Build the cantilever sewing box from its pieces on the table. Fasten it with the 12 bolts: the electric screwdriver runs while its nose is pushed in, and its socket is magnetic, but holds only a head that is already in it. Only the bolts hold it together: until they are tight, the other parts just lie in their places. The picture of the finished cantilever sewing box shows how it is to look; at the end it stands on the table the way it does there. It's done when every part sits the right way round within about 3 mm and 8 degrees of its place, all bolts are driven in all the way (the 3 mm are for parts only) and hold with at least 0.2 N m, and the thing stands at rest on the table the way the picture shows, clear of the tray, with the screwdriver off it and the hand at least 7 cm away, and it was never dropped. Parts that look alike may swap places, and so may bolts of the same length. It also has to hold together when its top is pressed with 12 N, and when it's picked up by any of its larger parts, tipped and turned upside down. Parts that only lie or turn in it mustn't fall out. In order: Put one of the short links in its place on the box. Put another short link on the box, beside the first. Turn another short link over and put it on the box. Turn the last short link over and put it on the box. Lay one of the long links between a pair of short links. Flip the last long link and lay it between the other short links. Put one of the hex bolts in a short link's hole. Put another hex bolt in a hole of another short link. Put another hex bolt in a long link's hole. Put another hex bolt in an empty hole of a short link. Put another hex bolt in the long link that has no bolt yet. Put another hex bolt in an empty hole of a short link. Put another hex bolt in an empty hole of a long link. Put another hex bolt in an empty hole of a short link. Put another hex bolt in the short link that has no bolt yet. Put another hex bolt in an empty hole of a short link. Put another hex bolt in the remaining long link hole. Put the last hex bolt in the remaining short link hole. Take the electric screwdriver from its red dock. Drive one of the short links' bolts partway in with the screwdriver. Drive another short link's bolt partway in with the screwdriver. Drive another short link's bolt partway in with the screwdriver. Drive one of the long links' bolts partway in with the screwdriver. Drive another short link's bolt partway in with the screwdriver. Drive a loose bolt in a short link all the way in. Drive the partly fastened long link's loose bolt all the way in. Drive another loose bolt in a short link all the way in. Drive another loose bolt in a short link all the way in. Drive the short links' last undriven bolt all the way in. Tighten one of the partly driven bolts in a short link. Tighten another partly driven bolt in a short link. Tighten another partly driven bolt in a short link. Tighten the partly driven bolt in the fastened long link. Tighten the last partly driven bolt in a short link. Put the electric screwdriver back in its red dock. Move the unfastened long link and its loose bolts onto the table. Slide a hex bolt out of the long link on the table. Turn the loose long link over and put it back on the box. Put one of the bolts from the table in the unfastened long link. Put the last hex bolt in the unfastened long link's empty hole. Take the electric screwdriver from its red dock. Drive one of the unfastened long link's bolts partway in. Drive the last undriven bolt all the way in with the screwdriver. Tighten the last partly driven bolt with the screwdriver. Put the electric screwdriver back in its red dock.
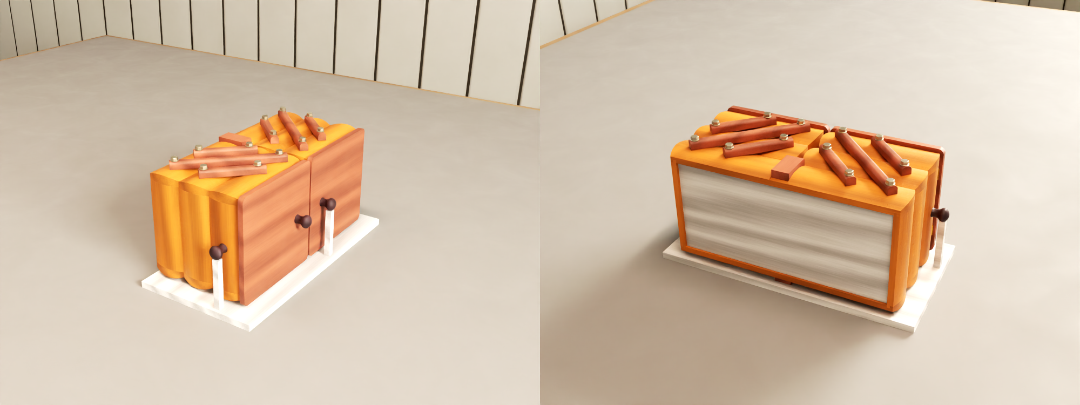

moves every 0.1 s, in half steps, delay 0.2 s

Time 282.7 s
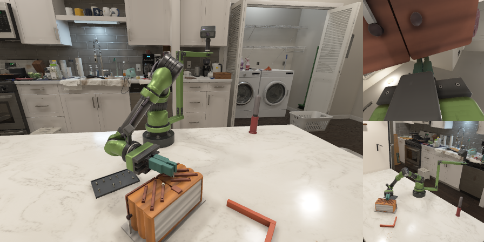C519 R495572352585505448552496585006e489510407

hold
hold
R502500500
R504500501
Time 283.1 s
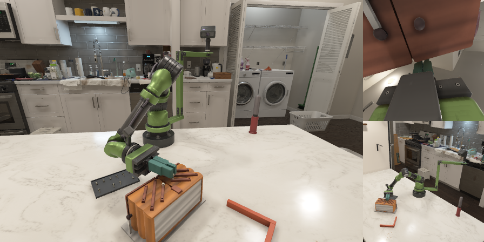C519 R494573351585505448552496585006e489511406

R503500504
R498500502
R494500501
R496500499
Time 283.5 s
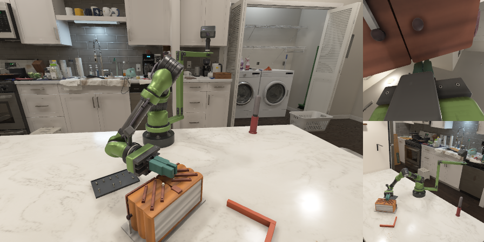C519 R495573352585505448552496585006e489511407

R499500496
R501502496
R504502499
hold
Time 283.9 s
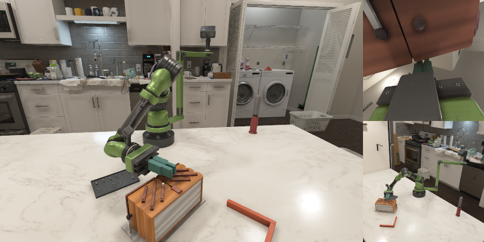C519 R494573351585505448552496585006e489511406

R501502504
hold
R498500500
hold
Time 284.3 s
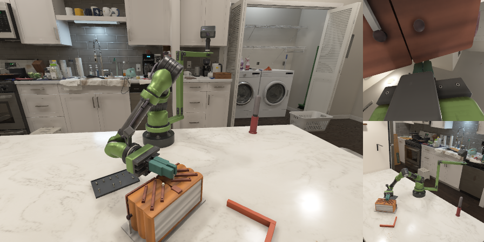C519 R495574352585505448552496585006e489511406

hold
hold
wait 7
R500502500
R500506500
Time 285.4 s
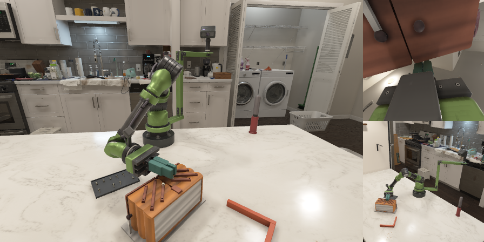C519 R494574352585505448552496585006e489511406

R500506498
R502504498
R502504500
R500504502
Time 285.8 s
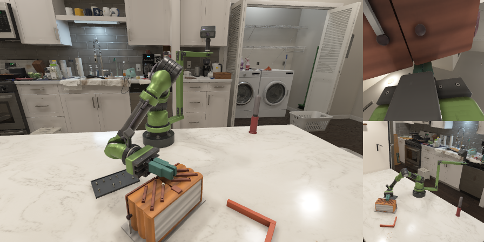C519 R494575351585505448552496585006e489512406

hold
R498502500
R500502498
R502502500
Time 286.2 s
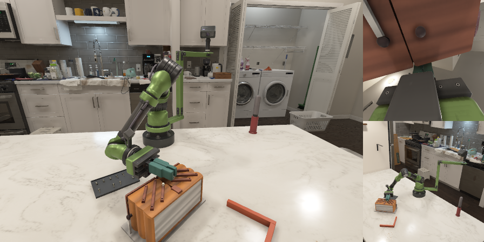C519 R495575351585505448552496585006e489512406

hold
R503500504
hold
R500500502
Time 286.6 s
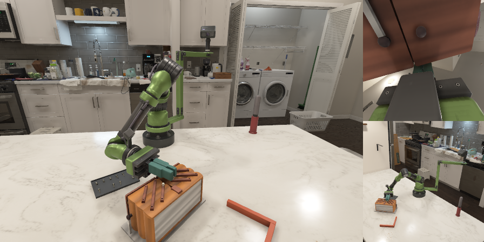C519 R494575351585505448553496585006e489512406

R498502498
R497502496
R500502498
hold
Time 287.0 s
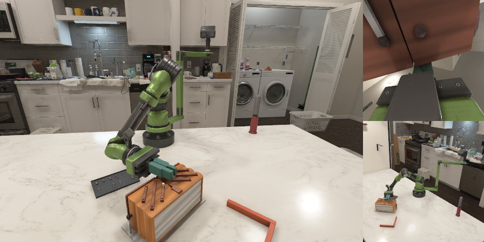C519 R494575351585505448552496585006e488512405

R502500502
hold
hold
hold
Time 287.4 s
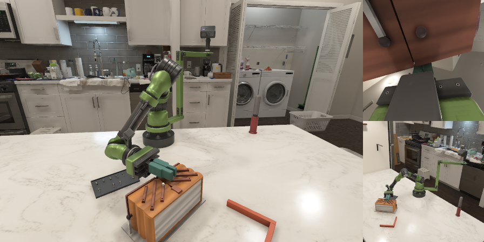C519 R494575351585505448553496585006e489512406

hold
hold
hold
hold
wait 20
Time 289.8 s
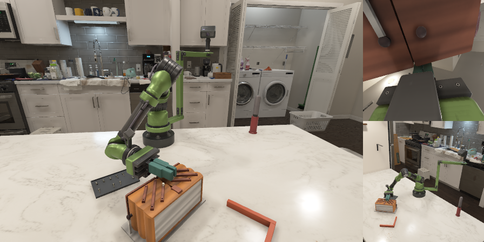C519 R494575351585505448553496585006e489512406

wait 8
R500500502500500500514
R500500502500500500505
hold
hold
hold
hold
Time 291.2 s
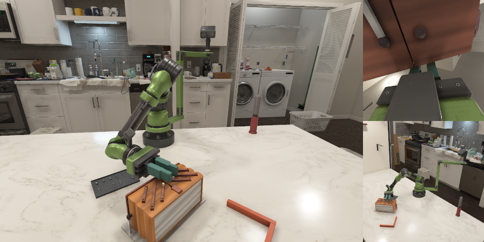C519 R494575352585505448553496585020e489512406

R500498498
R500488498
R500478500502500502509e512488512
R493474505508502511500
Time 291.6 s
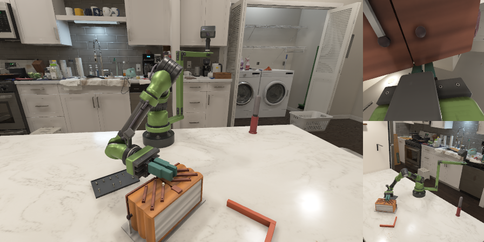C519 R494575351585505448553496585011e489512406

R482472512514508522500
R457476522520514533500
R435486534528516542500e552474549
R422498541535518544500
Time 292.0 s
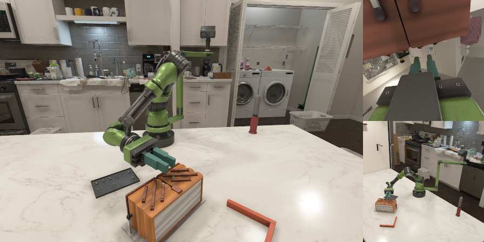C519 R490569354580524444558497581020e497505414

R416508542537518544500
R411518545537518544500
R407526548538518542500e529526495
R407534548540518539500
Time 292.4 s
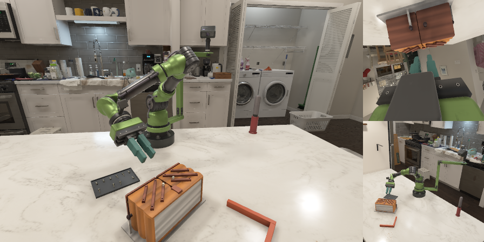C519 R474569362561557445568497573020e504504420

R409540547542518539500
R415548546543518537500
R421554543543518533500
R426564540542518531500e506582454
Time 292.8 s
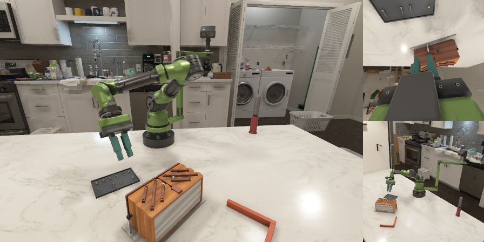C519 R454576373533586460578499562020e508510417

R434572537542516529500
R451576530535514524500
R468574522528512519500
R482560512521508512500
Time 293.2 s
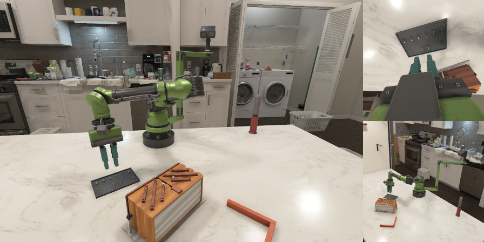C519 R439591381509599487586499551020e509526408

R493544505511506506500
R498528502505502503500
R500518500
R500508500
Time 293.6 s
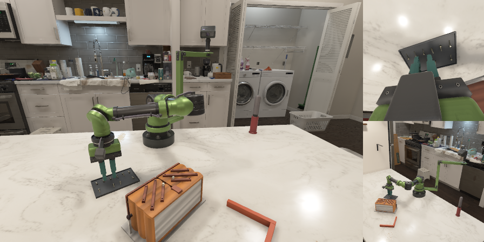C519 R435603383500600500589500546020e510542404

hold
hold
hold
hold
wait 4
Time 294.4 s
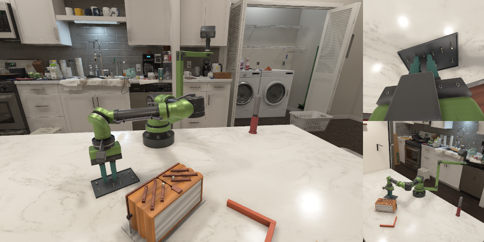C519 R435604383500600500589500546020e510542404

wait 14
R500500500500500500494
R502502502500494500500e502506502
R507506503500484500500
R506508501500486500500
R504510499
R502510500
hold
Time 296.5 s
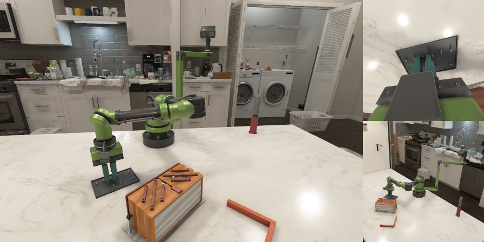C519 R436606384500600500585500553014e511543404

R500502500
R500502500500500500486
hold
hold
hold
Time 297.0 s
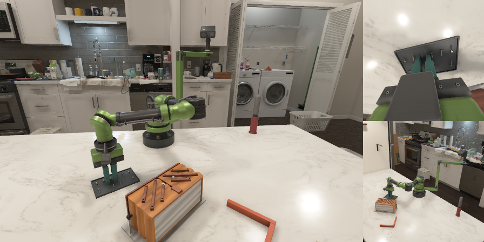C519 R437607384500600500585500553014e512544404

hold
hold
hold
hold
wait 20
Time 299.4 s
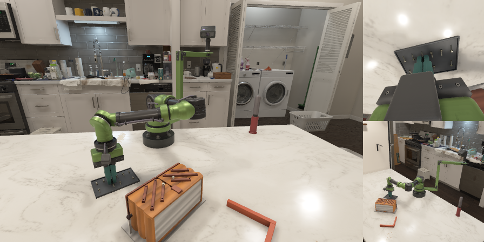C519 R437607384500600500585500553006e512544404

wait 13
R500500500
R500492500
R498480500
R500466498495498497500
R501454496491494494500
R512434488484490489500
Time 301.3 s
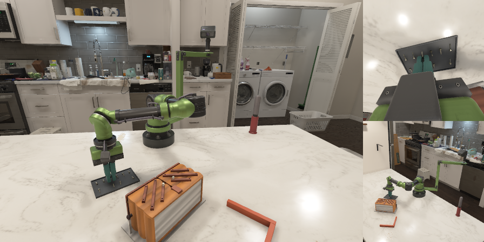C519 R436604384500600500585500553006e511542404

R526418475476488482500e488416521
R540418462473484476500
R548426452471482475500
R553434445468482471500
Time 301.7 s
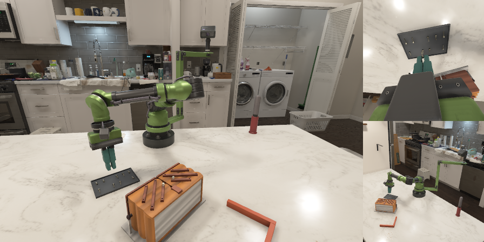C519 R440589380512598486580499560006e509527407

R558440440468482469500
R561448436469482467500e472456515
R565458433469480465500
R568466430471480463500
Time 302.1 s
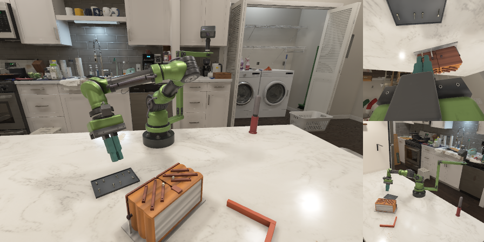C519 R453574367535588467571498571006e505511414

R570470430471482463500
R572476430472482460500
R571482432474480458500e462512472
R569490432474480456500
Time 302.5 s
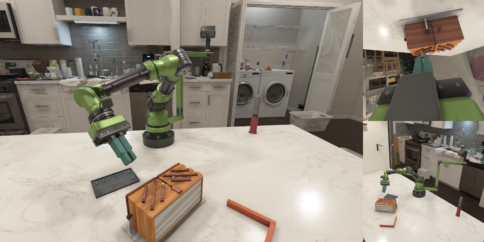C519 R470566350566562457557497582006e495506413

R563500435475480454500
R549510446480482457500
R535518461483486464500
R520522478489490476500
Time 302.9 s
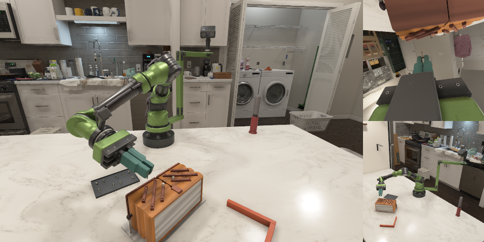C519 R483565337588529461542496591006e485512404

R508522490495494485500
R504518497
R502512500500500498500
hold
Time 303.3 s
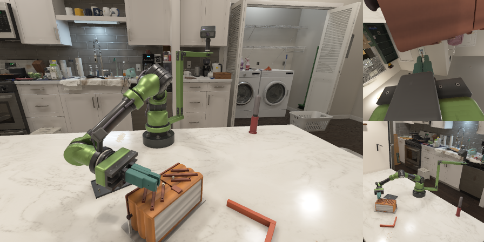C519 R486569333592515465536496593006e480518400

hold
hold
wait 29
R497502494
R493504485
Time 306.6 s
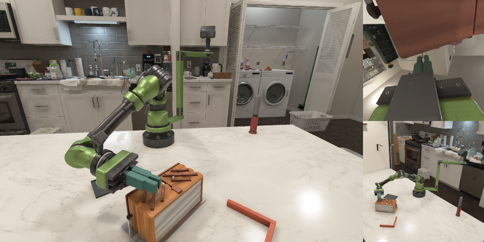C519 R486570333592514465536496593006e480519400

R490506479
R489508476
R492510479
R498510488e503520493
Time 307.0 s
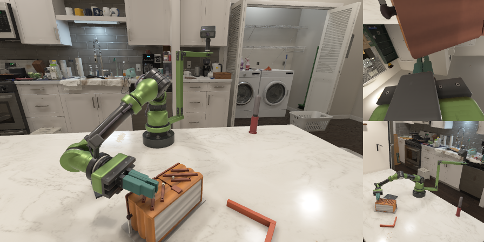C519 R485571330592514465536495593006e478521398

R499508496
R500508498
hold
R500502498
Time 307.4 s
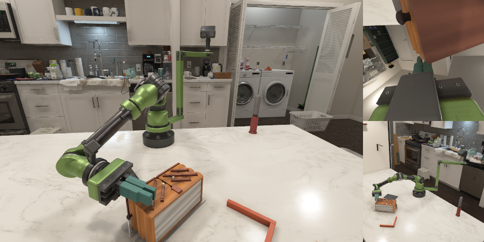C519 R484573328592514465536496593006e478525396

hold
R500502502
hold
R501500504
